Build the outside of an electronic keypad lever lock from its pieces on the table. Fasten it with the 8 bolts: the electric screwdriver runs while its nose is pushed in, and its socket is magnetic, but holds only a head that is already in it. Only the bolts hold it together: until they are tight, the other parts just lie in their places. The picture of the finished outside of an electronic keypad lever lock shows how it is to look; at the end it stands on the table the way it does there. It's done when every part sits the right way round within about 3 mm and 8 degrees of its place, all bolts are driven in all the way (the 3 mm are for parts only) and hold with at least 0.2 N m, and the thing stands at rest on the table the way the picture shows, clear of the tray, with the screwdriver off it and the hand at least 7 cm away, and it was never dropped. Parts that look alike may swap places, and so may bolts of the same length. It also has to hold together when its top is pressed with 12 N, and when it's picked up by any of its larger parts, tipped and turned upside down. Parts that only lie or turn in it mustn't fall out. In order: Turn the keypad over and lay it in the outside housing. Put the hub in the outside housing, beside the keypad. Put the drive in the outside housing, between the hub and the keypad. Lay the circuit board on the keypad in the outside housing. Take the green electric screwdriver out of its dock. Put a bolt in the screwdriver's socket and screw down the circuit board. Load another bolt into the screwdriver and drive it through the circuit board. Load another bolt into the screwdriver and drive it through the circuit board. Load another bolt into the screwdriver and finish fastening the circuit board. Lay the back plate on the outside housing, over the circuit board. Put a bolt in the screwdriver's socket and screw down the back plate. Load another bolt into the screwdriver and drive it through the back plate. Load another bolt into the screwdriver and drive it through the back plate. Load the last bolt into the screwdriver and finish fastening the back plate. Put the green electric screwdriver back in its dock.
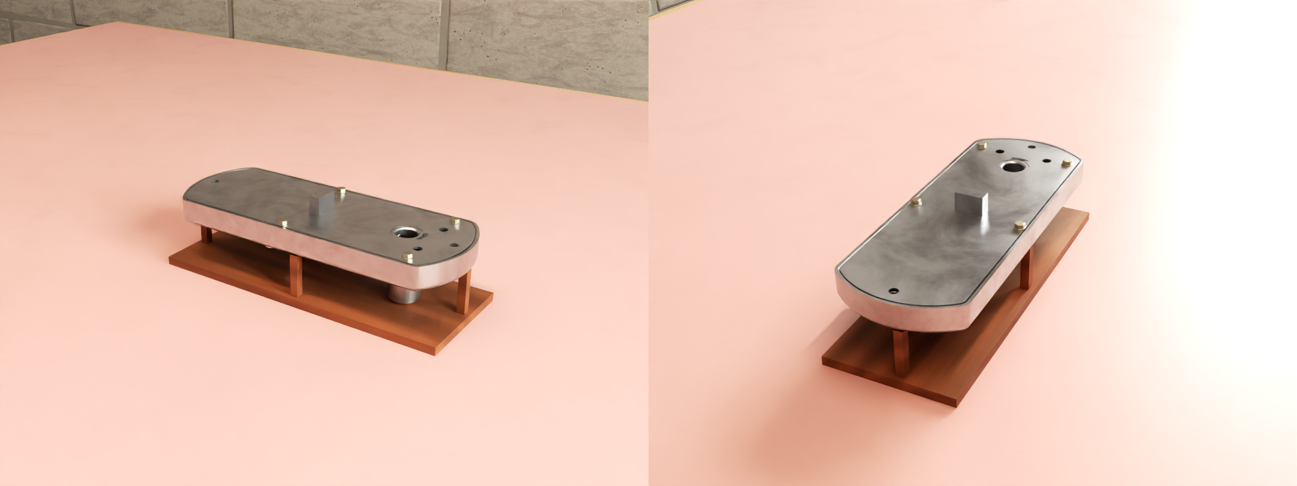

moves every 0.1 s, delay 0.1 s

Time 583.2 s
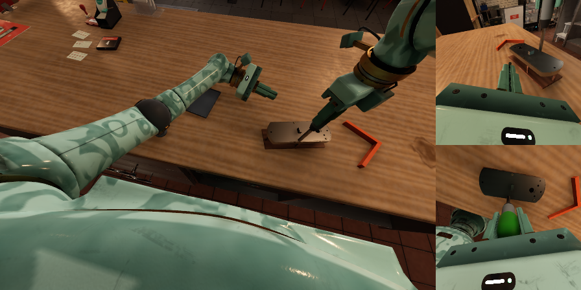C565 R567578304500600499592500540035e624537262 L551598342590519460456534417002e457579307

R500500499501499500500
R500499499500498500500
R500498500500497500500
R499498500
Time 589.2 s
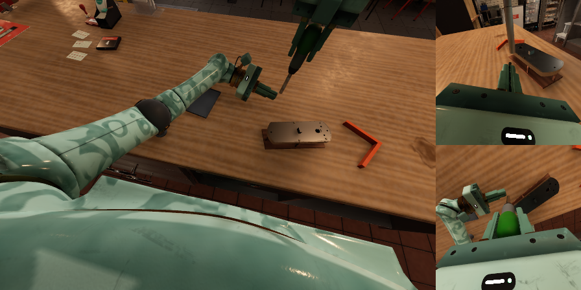C565 R551560339500600499589500455035e597517285 L551598342590519460456534417002e457579307

R499502502
L500498499
L500499499
hold
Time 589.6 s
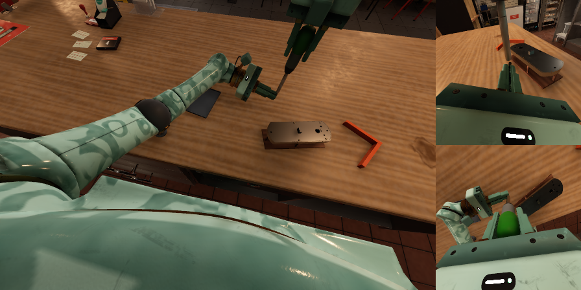C565 R550562342500600500589500454035e595518286 L551598342590519460456534417002e457579307

R500499499
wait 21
R500500499
R500503499
R500503499500501500500
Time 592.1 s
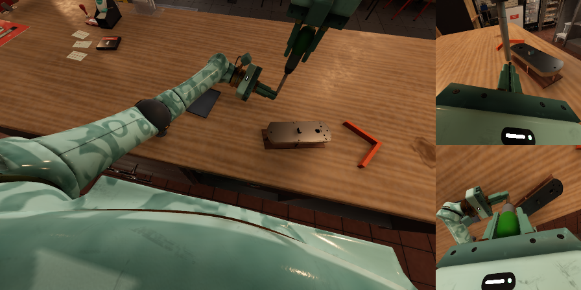C565 R550562342500600500589500454035e595518286 L551598342590519460456534417002e457579307

R500502499
R500502499
R499501499
R499500499 L500498500
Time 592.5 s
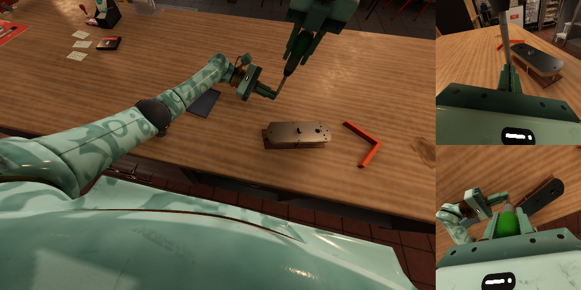C565 R550564341500600500588500453035e596519286 L551598342590519460456534417002e457579307

R499500498
R499500497 L500498499
R499500497 L500498499499500500500
L499498499494500502500
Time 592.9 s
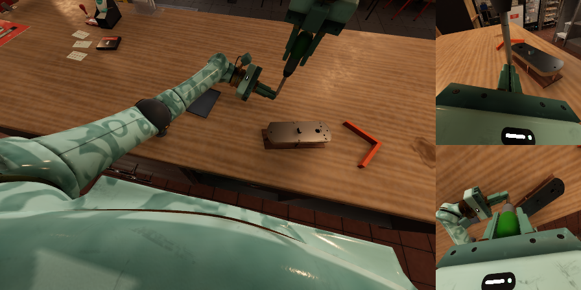C565 R550565341500600500588500453035e596519286 L551598342590519460456534417002e457579307

L499498498489500505500
L499499498487500507500
R500500499499501500500 L499499498486500507500
R500500499499510500500 L499498498487500507500
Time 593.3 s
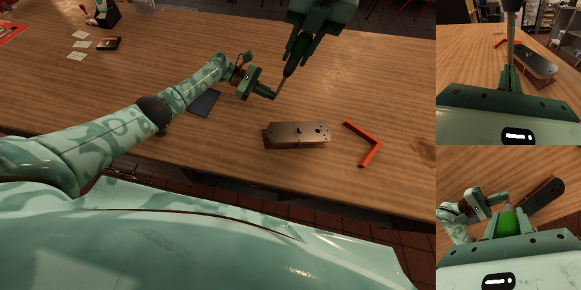C565 R550564341500600500588500453035e596519286 L550598341588520458454519413002e458578308

R500499500500522500500 L499498498488499506500
R500499499500531500500 L499498498492499504500
R500499499500537500500
R500499499500540500500
